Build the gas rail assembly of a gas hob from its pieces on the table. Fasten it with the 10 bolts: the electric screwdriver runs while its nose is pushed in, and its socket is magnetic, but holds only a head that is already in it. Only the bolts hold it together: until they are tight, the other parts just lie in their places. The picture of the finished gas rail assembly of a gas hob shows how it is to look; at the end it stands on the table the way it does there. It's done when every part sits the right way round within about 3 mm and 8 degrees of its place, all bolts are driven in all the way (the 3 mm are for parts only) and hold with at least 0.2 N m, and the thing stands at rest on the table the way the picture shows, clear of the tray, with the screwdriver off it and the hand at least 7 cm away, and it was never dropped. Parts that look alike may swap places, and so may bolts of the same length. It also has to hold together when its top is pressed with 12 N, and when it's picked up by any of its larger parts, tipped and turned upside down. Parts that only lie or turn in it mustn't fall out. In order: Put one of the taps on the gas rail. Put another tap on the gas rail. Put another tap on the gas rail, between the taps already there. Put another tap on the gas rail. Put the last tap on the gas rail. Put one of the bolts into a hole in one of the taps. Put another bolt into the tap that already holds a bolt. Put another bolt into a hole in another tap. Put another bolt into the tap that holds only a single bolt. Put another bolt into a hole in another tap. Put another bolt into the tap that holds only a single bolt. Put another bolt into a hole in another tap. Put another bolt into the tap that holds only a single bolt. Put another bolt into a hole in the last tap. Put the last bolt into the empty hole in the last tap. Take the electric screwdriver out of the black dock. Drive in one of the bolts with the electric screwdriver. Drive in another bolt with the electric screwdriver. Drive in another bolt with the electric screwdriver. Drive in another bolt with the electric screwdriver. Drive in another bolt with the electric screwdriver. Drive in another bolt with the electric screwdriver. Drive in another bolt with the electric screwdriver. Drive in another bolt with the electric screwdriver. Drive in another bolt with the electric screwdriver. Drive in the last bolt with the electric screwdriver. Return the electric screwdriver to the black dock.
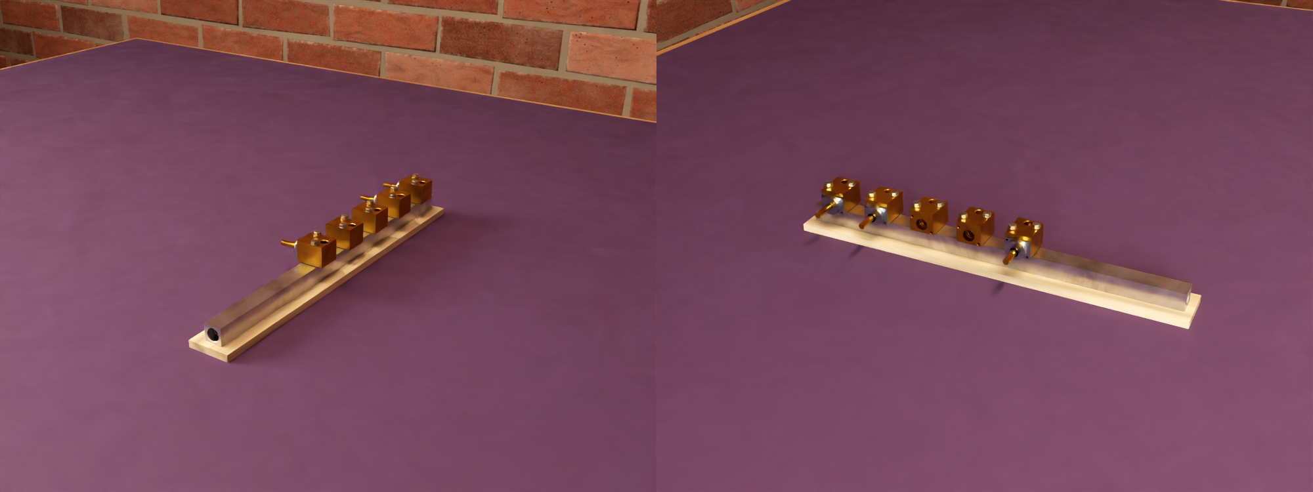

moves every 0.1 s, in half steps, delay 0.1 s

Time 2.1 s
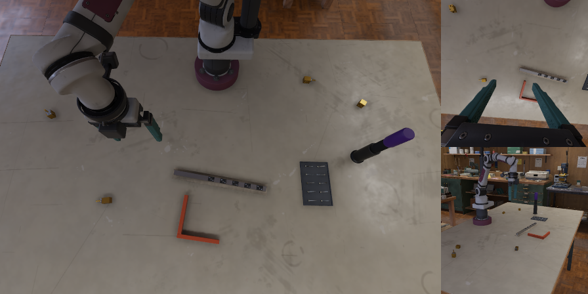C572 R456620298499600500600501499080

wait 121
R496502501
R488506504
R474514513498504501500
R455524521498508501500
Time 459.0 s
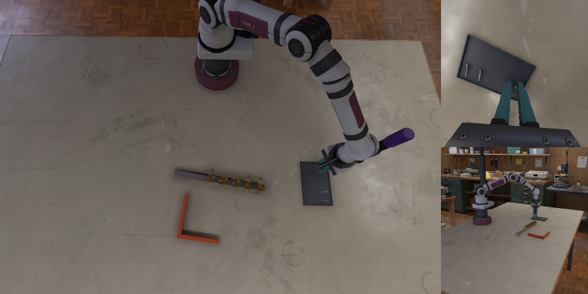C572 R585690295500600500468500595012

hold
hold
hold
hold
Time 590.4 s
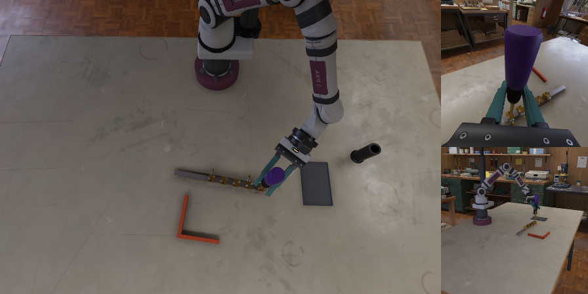C572 R527652273444550434424500565029

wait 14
R500500500
R500502500
R500504500
R500504500
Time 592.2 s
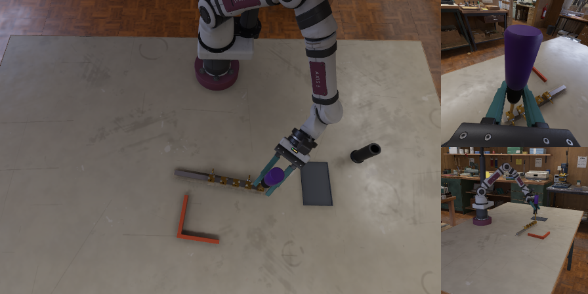C572 R527653273444550434424500565029

R500504500
R499504498
R499508498
R499510498
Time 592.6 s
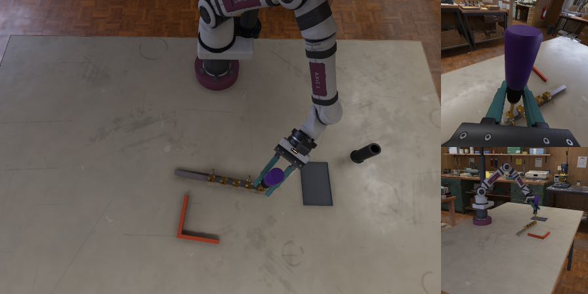C572 R527653273444550434424500565029

R500510500
hold
R497508500
R497506500
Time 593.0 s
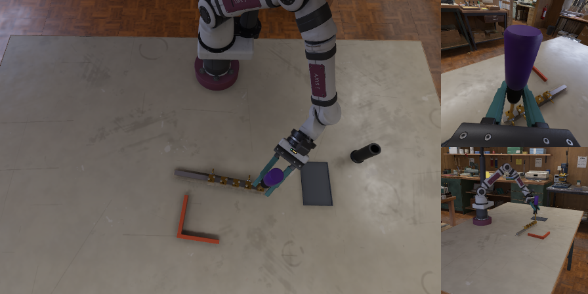C572 R527654273444550434424500565029

hold
R498506501
hold
hold
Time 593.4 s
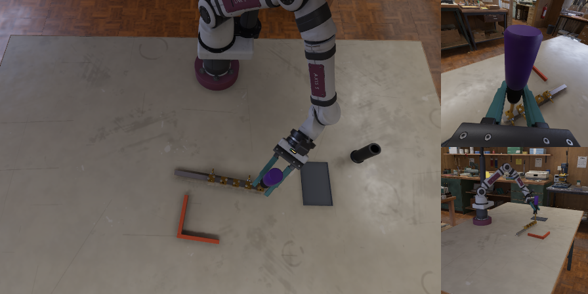C572 R527654273444550434424500565029

hold
hold
R499502498
R500498500
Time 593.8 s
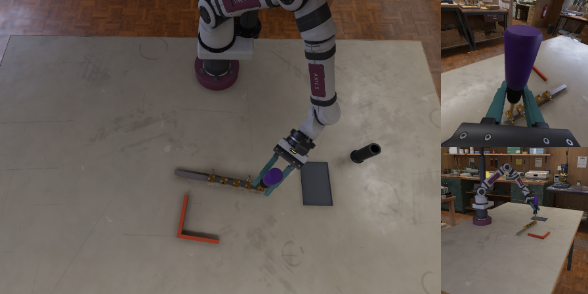C572 R527654273444550434424500565029

R500496500
hold
hold
hold
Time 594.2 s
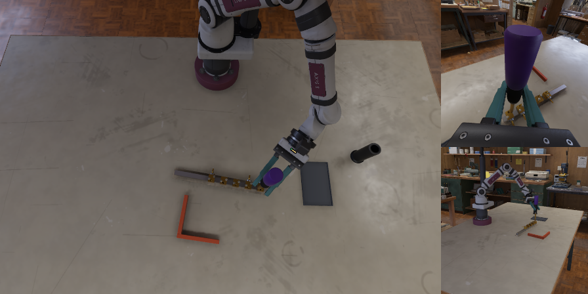C572 R527654273444550434424500565029

hold
hold
hold
hold
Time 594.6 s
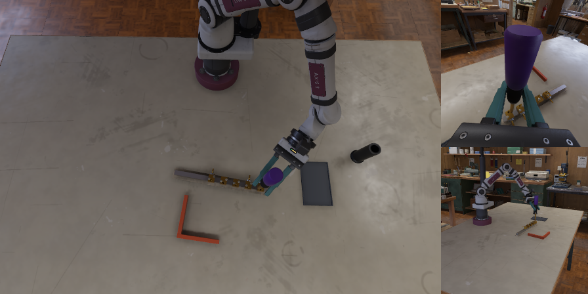C572 R527654273444550434424500565029

hold
hold
hold
hold
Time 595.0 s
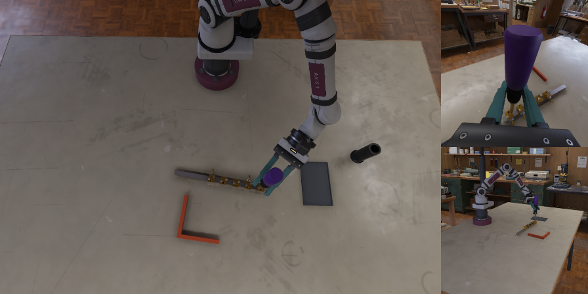C572 R527654273444550434424500565029

hold
hold
hold
R499502498
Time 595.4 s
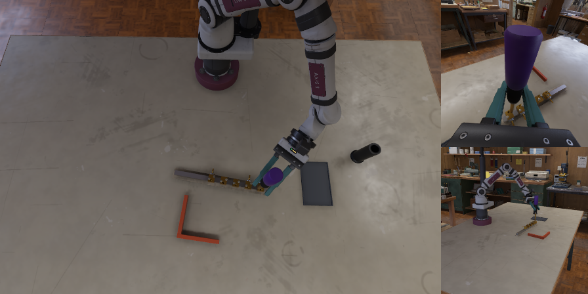C572 R527654273444550434424500565029

R499504498
R500506500
R500508500
hold
